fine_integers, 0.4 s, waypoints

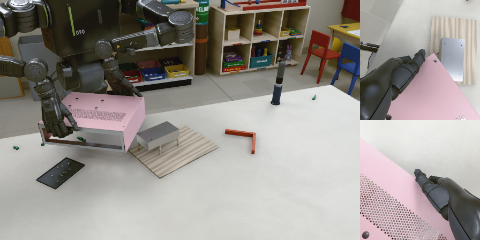R 298 -214 184, -19 55 -81, 70 -50 -51, 0, tips 64 96 79, 23 74 100, 5 73 104, -13 68 100, -31 62 86. L 302 -7 193, 61 -36 -71, 35 -68 64, 0, tips 63 -96 79, 23 -75 100, 5 -73 104, -12 -68 99, -31 -64 87. Base. Camera 1296 -519 792, -67 53 -52, 62 78 0
29849,-21391,18355,-22911,-10484,-785,0,6384,9627,7942,2291,7416,10030,497,7307,10428,-1307,6767,9956,-3086,6245,8635,30168,-665,19280,23597,7537,6798,0,6320,-9585,7921,2255,-7459,10021,501,-7300,10445,-1230,-6817,9894,-3134,-6400,8695,0,0,0

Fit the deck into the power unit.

36093,-14232,18629,-21709,-13126,192,0,6387,9633,7934,2320,7301,10005,496,7295,10421,-1308,6756,9950,-3056,6152,8569,31586,6164,19288,23112,10482,7573,0,6318,-9580,7925,2264,-7335,10002,501,-7288,10439,-1228,-6806,9888,-3053,-6287,8643,5,7,-1
